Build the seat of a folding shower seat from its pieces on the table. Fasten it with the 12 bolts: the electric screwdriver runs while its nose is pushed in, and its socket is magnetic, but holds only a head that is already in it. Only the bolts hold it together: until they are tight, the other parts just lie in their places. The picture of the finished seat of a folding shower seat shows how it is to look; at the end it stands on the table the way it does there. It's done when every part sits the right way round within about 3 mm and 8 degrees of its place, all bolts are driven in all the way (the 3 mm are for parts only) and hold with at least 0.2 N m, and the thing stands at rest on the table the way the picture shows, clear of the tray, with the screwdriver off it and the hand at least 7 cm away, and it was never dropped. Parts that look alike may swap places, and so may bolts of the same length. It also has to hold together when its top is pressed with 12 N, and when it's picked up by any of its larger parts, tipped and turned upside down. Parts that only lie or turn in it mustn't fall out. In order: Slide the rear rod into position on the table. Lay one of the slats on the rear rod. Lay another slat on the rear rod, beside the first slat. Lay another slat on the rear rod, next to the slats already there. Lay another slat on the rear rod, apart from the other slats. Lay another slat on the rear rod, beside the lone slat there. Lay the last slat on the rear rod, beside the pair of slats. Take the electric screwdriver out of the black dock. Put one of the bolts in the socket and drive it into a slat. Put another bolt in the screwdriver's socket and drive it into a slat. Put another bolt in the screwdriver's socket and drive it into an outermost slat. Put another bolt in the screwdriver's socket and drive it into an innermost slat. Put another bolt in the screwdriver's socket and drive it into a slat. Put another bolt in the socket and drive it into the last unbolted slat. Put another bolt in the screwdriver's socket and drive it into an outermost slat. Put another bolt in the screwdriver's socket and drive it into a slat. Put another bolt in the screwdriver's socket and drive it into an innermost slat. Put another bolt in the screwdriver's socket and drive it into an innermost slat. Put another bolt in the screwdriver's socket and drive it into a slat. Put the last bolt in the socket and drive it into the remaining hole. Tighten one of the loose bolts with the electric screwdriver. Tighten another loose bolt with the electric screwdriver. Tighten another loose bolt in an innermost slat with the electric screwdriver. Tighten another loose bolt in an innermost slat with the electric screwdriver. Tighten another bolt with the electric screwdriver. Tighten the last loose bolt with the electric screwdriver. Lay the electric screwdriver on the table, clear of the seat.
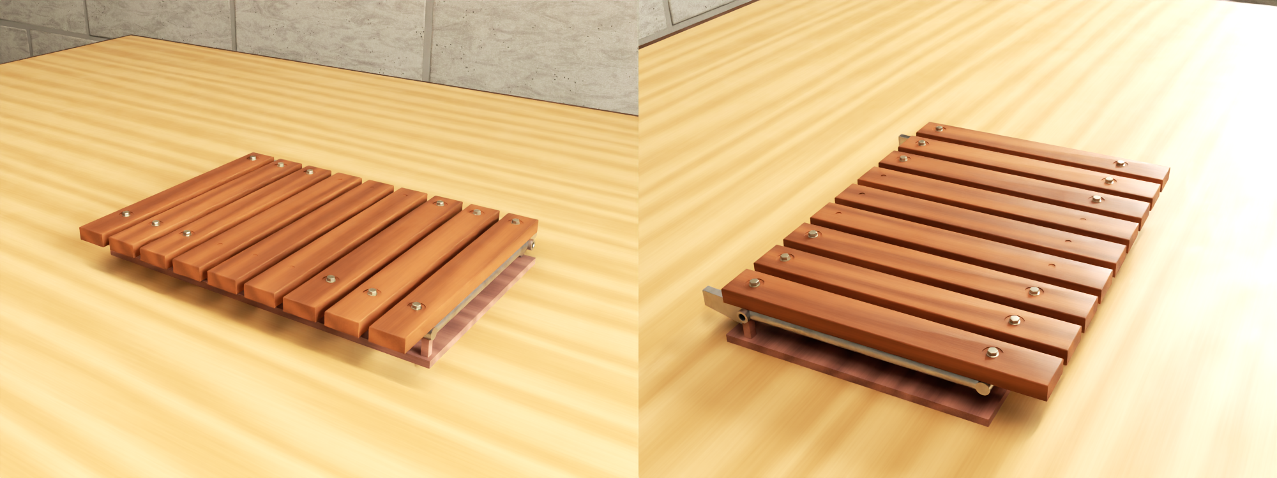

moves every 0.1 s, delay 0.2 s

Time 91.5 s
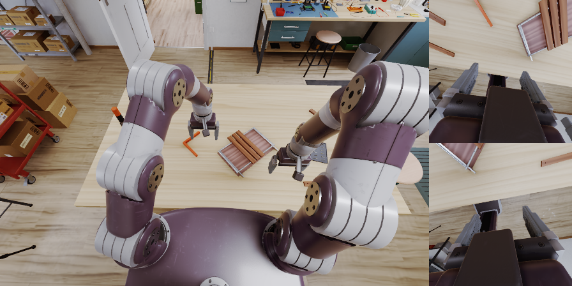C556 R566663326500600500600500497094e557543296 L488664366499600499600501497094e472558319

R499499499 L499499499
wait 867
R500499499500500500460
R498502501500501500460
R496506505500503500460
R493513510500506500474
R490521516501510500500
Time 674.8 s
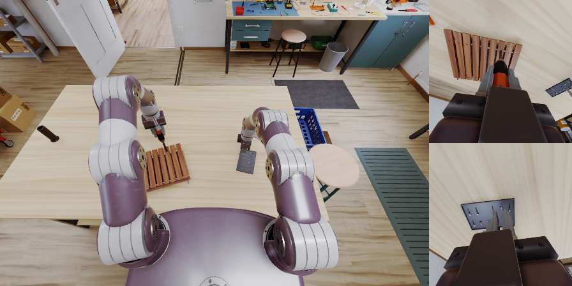C556 R541721383500600500519500598012e543610339 L432683384500600499595500531031e440577334

L500499500
L499499500
L498499500
L499499499
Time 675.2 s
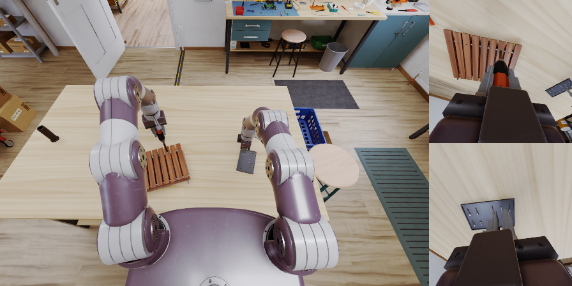C556 R541721383500600500519500598012e543610339 L432683384500600498595501531031e440578334

L500499497
hold
L501499499
hold
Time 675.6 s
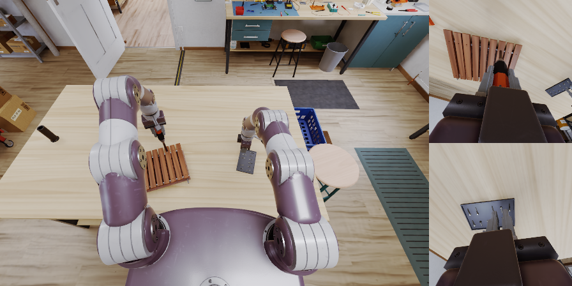C556 R541721383500600500519500598012e543610339 L432683384500600499595500531031e440578334

L501500500
hold
L500501499
L500502499
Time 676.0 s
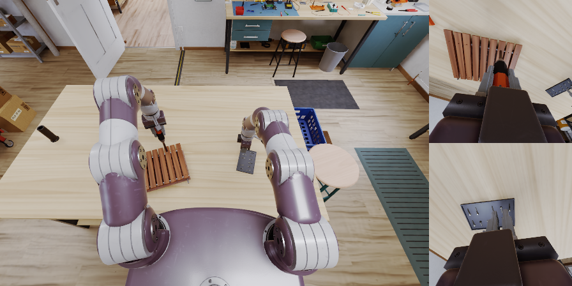C556 R541721383500600500519500598012e543610339 L432683384500600498595501531031e440578334

hold
hold
L501502499
hold
hold
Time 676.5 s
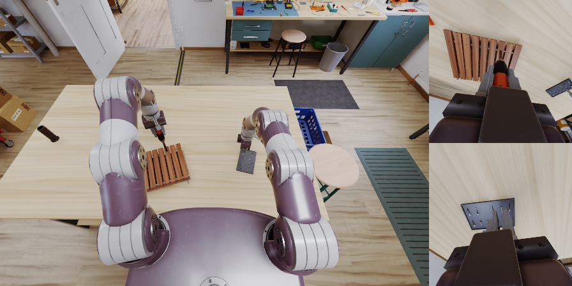C556 R541721384500600500519500598012e543610339 L432683384500600498595500531031e440578334

hold
hold
hold
L500502499
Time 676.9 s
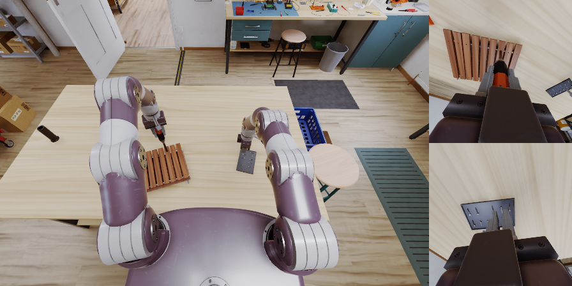C556 R541721384500600500519500598012e543610339 L432683384500600498595501531031e440578334

hold
hold
hold
hold
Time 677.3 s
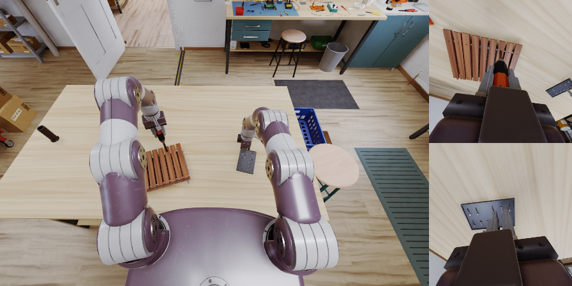C556 R541721384500600500519500598012e543610339 L432684384500600498595501531031e440578334

hold
L500502500
hold
L500501499
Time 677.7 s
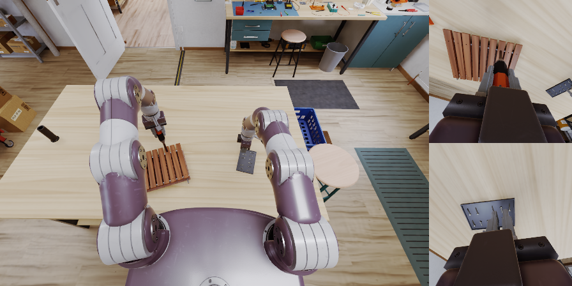C556 R541721384500600500519500598012e543610339 L432684384500600498595500531031e440579334

L500501499
hold
hold
hold
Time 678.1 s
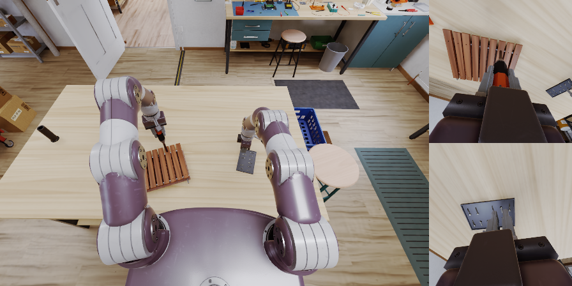C556 R541721384500600500519500598012e543610339 L432684384500600498595500531031e440579334

hold
hold
hold
hold
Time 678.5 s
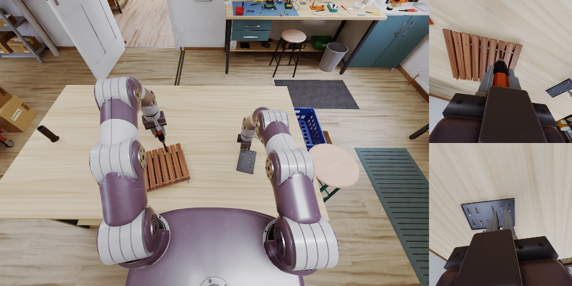C556 R541721384500600500519500598012e543610339 L432684384500600498595500531031e440579334

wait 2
L500502499
hold
L500502500
hold
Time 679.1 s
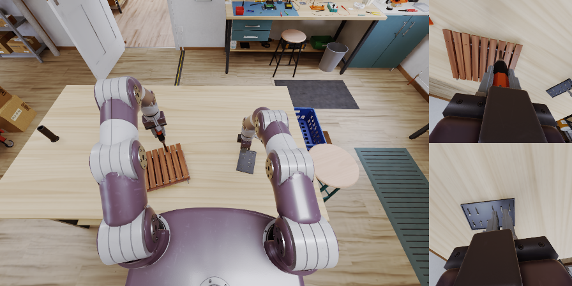C556 R541721384500600500519500598012e543610339 L432684384500600498595500531031e440579335

L500502499
hold
hold
hold
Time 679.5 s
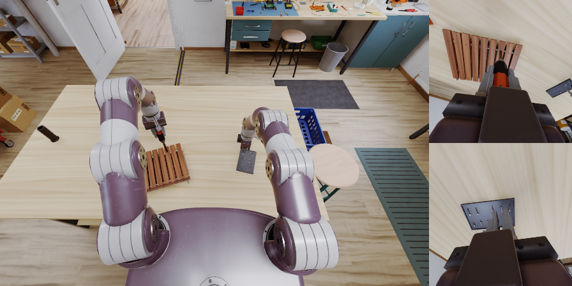C556 R541721384500600500519500598012e543610339 L432684384500600498595500531031e440579335

hold
hold
hold
hold
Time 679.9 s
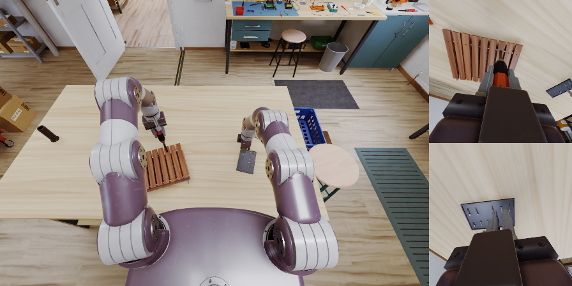C556 R541721384500600500519500598012e543610339 L432684384500600498595500531031e440579335

hold
hold
hold
hold
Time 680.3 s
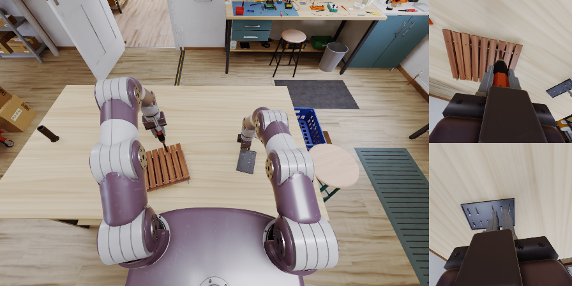C556 R541721384500600500519500598012e543610339 L432684384500600498595500531031e440579335

hold
L501501499
hold
hold
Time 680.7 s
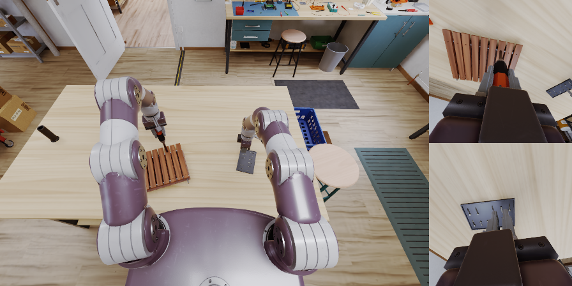C556 R541721384500600500519500598012e543610339 L432684384500600498595500531031e440579335

hold
hold
hold
hold
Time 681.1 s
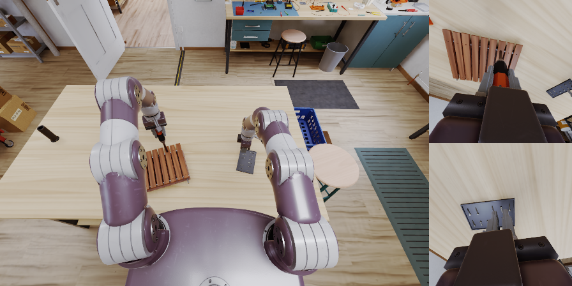C556 R541721384500600500519500598012e543610339 L432684384500600498595501531031e440579335

L500500500
L500499500
L500498499
L500496499
L500494499
L500492499
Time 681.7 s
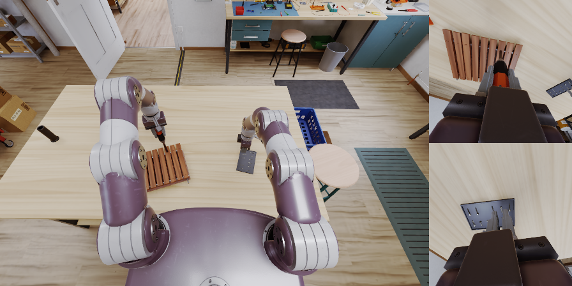C556 R541721383500600500519500598012e543610339 L432684384500600498595500531031e440578334

L501488499
L501486499
L501486499
L501488499
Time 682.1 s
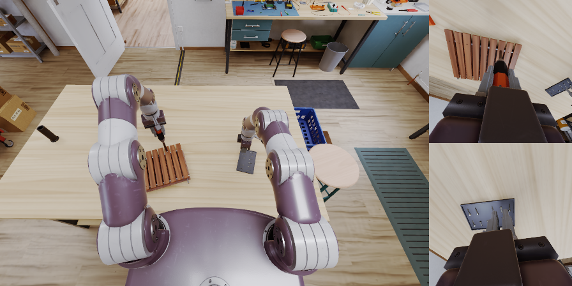C556 R541721383500600500519500598012e543609339 L432680384500600499595500531031e441576333

L501492499
L500496499
hold
hold
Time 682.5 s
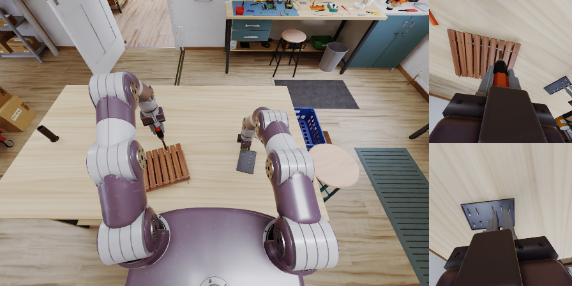C556 R541721383500600500519500598012e543610339 L432677384500600499595500531031e441574332

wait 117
R501500499500500500497
R503503498500500500506
R507508497
R511515496
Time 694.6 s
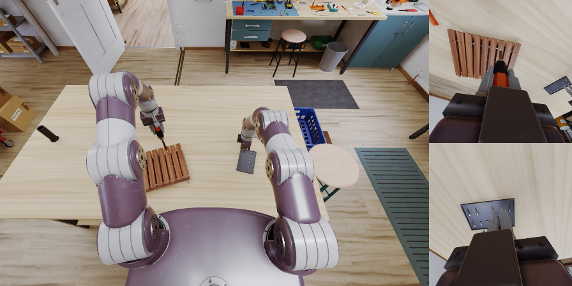C556 R541722383500600500519500598008e544610339 L432677384500600499595500531031e441574332

R512519496
R509516497
R505511498
R502508499
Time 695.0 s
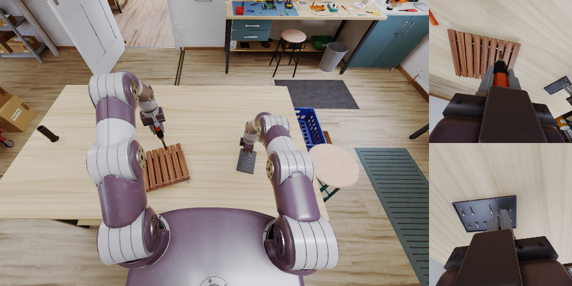C556 R545728382500600499519501598008e546616339 L432677384500600499595500531031e441574332

R500507499
R500505500
R500503499
R500501499
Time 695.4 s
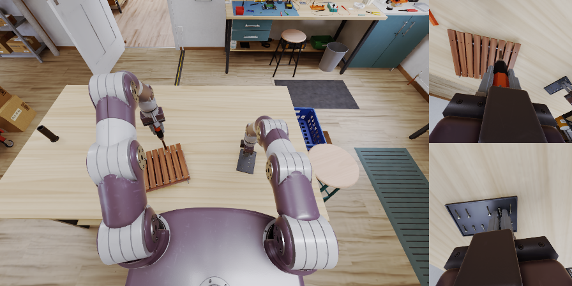C556 R546733382500600499519501598008e546621338 L432677384500600499595500531031e441574332

hold
hold
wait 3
R500499499500500500492
hold
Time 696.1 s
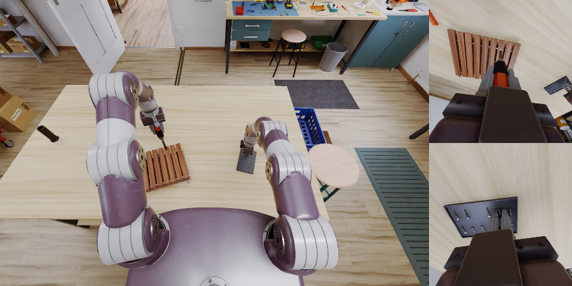C556 R546733383500600500519500598008e546622338 L432677384500600499595500531031e441574332

hold
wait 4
R500498499
R500496499
R501491498
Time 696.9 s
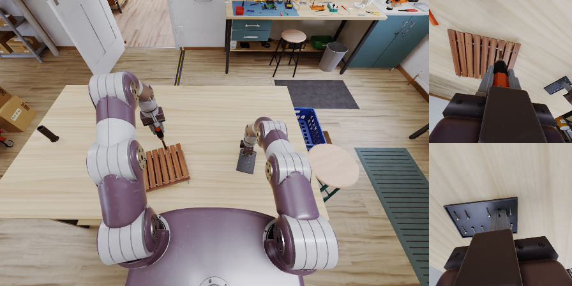C556 R546733383500600500519500598002e546621338 L432677384500600499595500531031e441574332

R501485498
R500480499
R500477500
R500479499
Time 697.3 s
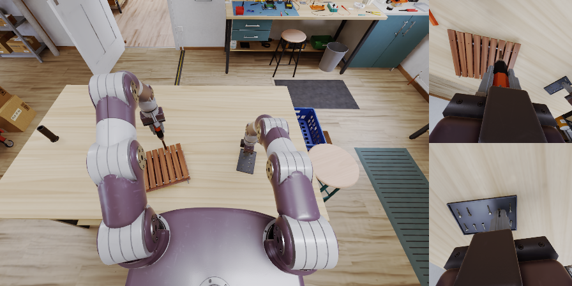C556 R546730382500600500519500598002e546617338 L432677384500600499595500531031e441574332

R501485499
R501492499
hold
hold
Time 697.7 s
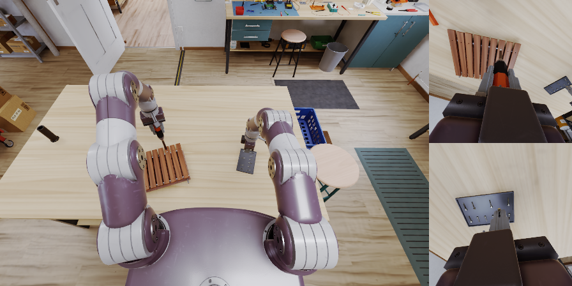C556 R546721383500600500519500598002e546609339 L432677384500600499595500531031e441574332

hold
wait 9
R500497499e500497504 L502497498
R500492499 L506495496
R500486499 L513494494e508497497
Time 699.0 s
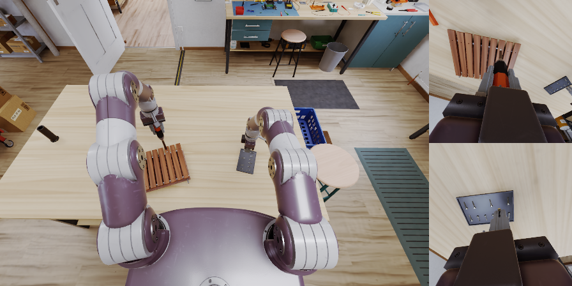C556 R546721383500600499519501598002e546608339 L432678384500600499595500531031e441573332

R501477498 L523491491
R500469497501501501500 L531486488
R498469498504504501500 L539483485
R496478499508507501500 L544483484
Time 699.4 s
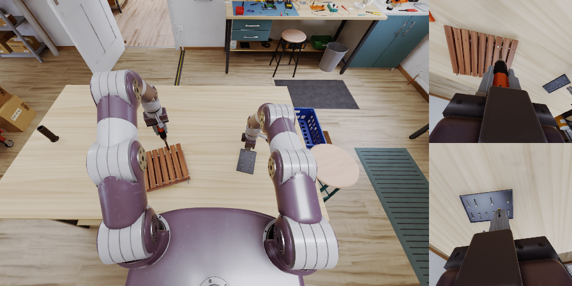C556 R546713382500600501519499598002e547598338 L440675381500600499595501531031e446569329

R493491500514511502500 L545483484
R490503501517514503500 L542484484
R491507500516512503500 L533486487
R491507499514510504500 L524489491
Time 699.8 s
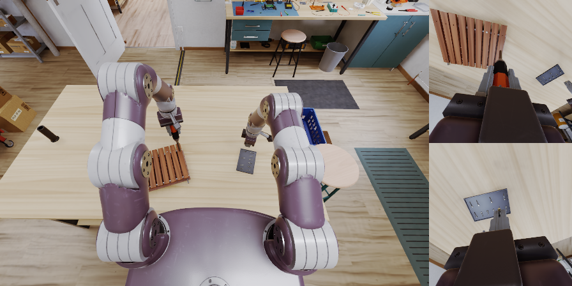C556 R543707383499599517533485593002e544590336 L458668375499600499595501531031e457561324

R490506499512509505500e495510491 L520491492
R489507498512508505500 L520491492e511495495
R484506496517510508500e492513492 L526488490500503500500
R479505495522513513500 L533487488500508500500e517491493
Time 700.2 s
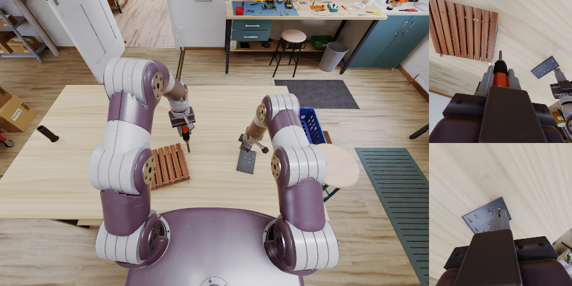C556 R539709383497593537548469582002e542591334 L469662371499600499595501531031e462556320

R474504489524514517500 L533489486500514500500
R471498486524512520500 L530488490500521499500
R466497481523508523500 L523493490499527500500
R461493477521504525500 L518494492500531500500
